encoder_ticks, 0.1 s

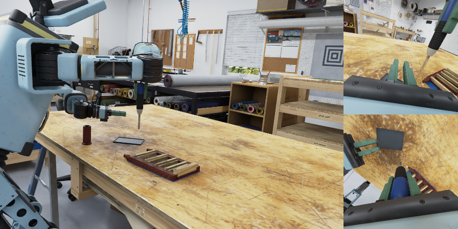R joints 116 32 -79 97 -88 101 4, 512 -144 260, 0 0 -100, 87 -49 0, 32. L joints 89 26 -107 117 -35 -68 -77, 498 -27 154, 87 -49 -7, -49 -87 2, 14. Torso joints 423. Base. Camera -309 -1253 447, 67 72 -19, 74 -67 6
3368,2413,1147,3148,1048,3199,2098,32,3058,2345,836,3377,1651,1273,1170,14,423,0,0,2048

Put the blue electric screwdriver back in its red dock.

3369,2412,1147,3148,1049,3200,2099,0,3058,2345,836,3377,1651,1273,1170,14,423,0,34,2048
